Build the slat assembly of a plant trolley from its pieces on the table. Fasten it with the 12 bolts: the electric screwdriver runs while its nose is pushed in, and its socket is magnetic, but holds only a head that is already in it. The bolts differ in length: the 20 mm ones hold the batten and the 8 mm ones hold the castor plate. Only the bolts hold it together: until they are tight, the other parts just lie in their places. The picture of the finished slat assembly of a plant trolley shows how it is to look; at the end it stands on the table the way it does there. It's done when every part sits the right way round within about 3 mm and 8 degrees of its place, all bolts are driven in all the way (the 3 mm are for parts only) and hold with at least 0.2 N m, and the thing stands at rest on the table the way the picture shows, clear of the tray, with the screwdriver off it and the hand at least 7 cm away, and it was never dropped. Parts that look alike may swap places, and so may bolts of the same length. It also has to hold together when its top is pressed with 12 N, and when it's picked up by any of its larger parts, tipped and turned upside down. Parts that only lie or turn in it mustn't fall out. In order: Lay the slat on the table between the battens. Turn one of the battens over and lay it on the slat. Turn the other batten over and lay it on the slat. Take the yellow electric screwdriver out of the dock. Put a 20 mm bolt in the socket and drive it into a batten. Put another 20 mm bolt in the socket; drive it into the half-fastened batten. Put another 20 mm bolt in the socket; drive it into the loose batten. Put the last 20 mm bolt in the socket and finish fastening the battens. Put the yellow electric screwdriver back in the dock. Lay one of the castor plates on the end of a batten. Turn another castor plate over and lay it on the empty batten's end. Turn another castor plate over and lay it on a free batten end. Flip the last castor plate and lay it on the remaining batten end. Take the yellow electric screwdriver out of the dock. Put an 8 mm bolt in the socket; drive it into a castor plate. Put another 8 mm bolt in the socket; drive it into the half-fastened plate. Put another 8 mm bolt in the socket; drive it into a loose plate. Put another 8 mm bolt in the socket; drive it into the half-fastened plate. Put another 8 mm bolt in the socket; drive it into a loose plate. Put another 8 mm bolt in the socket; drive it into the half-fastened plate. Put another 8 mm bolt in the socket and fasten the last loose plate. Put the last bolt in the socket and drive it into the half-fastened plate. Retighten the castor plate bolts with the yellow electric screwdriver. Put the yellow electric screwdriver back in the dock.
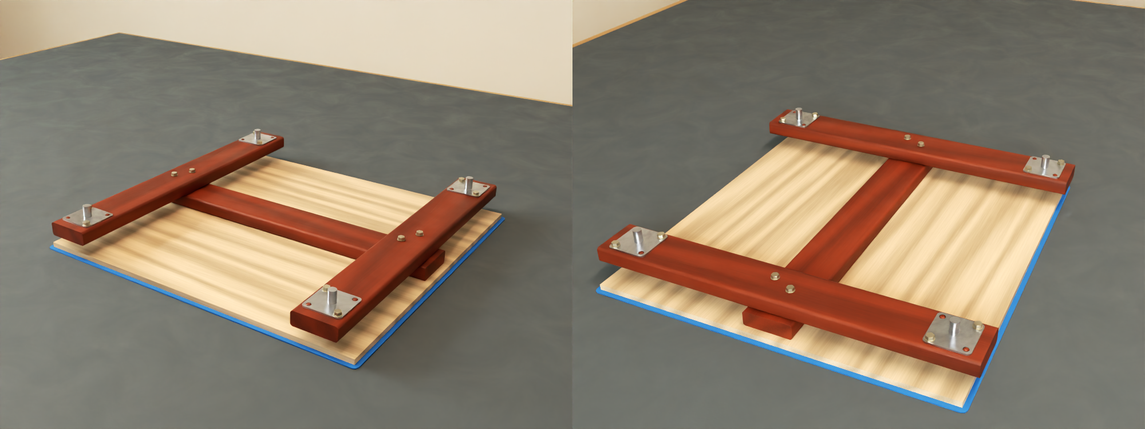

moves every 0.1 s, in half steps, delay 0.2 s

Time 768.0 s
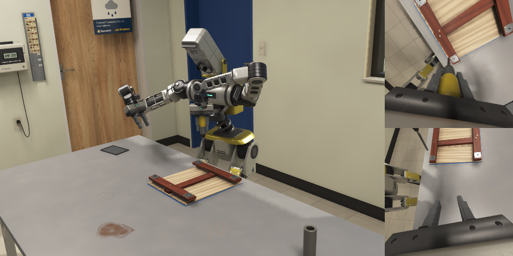C517 R428646745545582464437500422040e411640825 L503644710500600499401500511034e563571677

L499502498501500502500
hold
hold
hold
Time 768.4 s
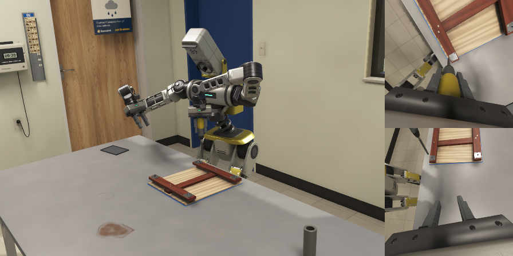C517 R428646745545582464437500422040e411640825 L501647713500600499400501507034e560571677

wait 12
L499502498
L499510491
L497516490
L498516494
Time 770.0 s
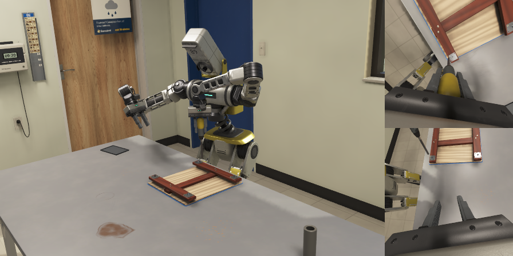C517 R428646745545582464437500422040e411640825 L501647713500600499400500507034e560572677

L498514497
L500510500e497498502
L500506500
L501502502
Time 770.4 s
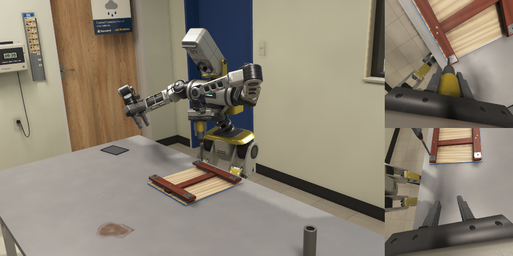C517 R428646745545582464437500422040e411640825 L500651711500600499400500507034e559573676

L498504501
L498504501
L500504500
L500506500
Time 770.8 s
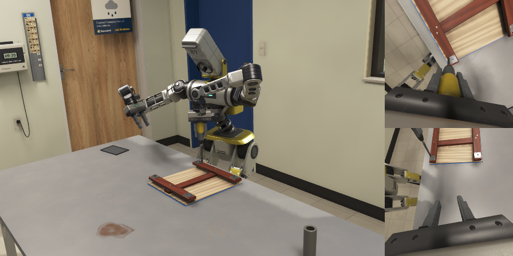C517 R428646745545582464437500422040e411640825 L500652711500600499400500507034e558573676

L500508500
L500508500
hold
L500506500
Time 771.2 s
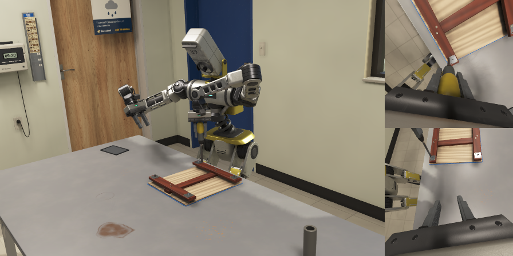C517 R428646745545582464437500422040e411640825 L500653711500600499400500507034e558573676

hold
hold
hold
hold
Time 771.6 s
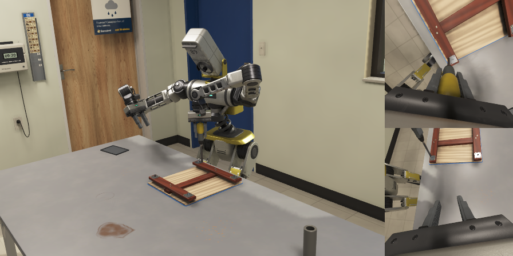C517 R428646745545582464437500422040e411640825 L500653711500600499400500506034e558573676

hold
hold
hold
hold
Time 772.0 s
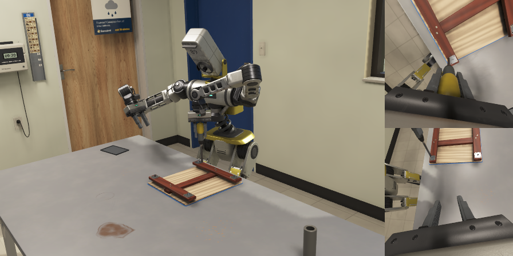C517 R428646745545582464437500422040e411640825 L500653711500600499400500507034e558573676

hold
hold
L500504500
L500498500
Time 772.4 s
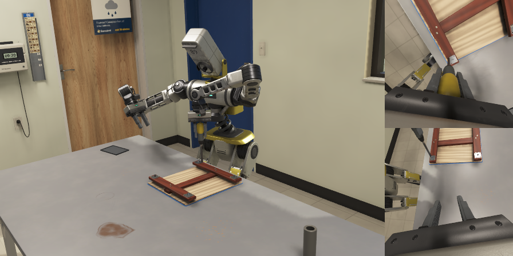C517 R428646745545582464437500422040e411640825 L500653711500600499400500507034e558573676

L500492500
L500490500
L500480500
L498464501
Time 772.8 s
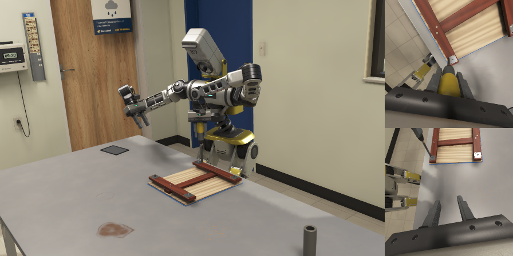C517 R428646745545582464437500422040e411640825 L500652711500600499400500507034e558573676

L491458504
L467470512
L450486516
L461508514
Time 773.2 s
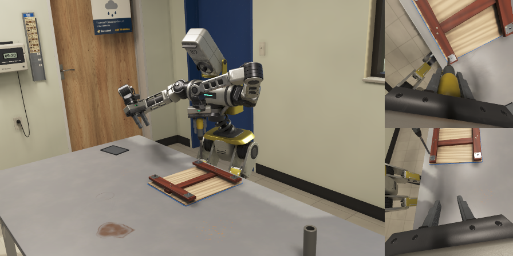C517 R428646745545582464437500422040e411640825 L500646711500600499400500507034e560571677

L480518507
L496514501
hold
L500500500
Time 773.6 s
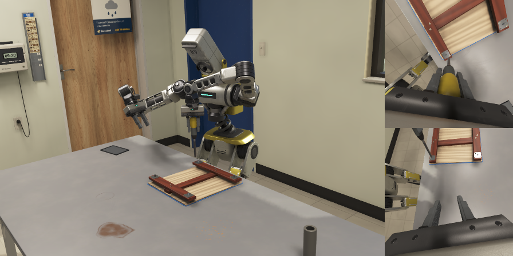C517 R428646745545582464437500422040e411640825 L492647714500600499400500507034e551571679

hold
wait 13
L500504497
L499512491
L499516491
